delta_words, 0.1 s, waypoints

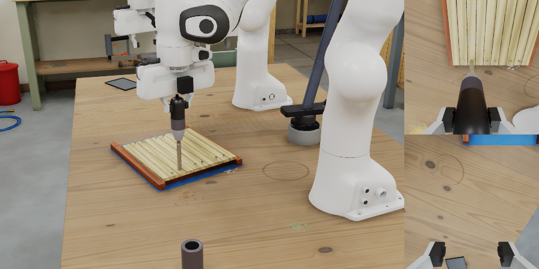R -192 367 1625, 8 99 -13, -84 0 -55, 60. L -68 414 1137, 0 100 0, 84 0 54, 36. Camera 625, -1 40 92, 100 2 0

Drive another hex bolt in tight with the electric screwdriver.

R right 0 tipaway 0 L right 1 down 4 tipnear 1 close 36
